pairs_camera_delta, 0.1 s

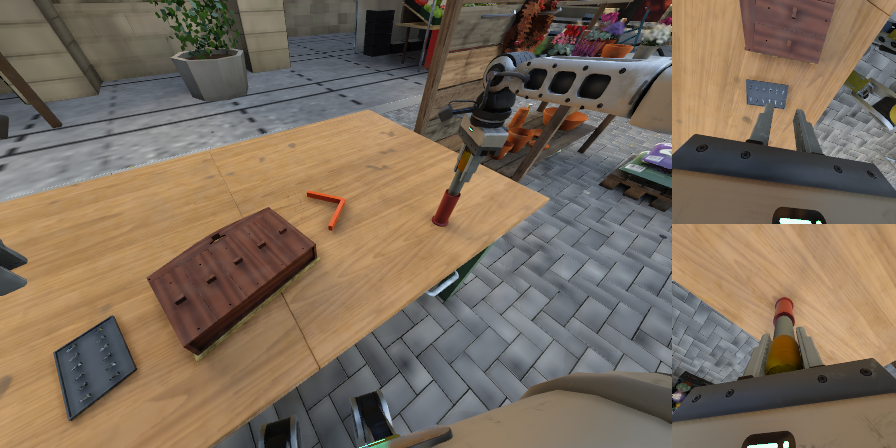R 315 -129 557, 0 70 72, 3 -72 70, 34. L -360 51 243, 0 70 72, 69 52 -51, 29. Base. Head -13 46. Camera 1245, 0 -69 -72

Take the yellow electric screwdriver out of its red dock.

R: position x=+0 y=-1 z=+1 rotation rx=+0.2 ry=+0.0 rz=+0.0 grip=-10 | L: position x=+0 y=+0 z=+0 | base forward=+0 left=+0 turn_left=+0.0
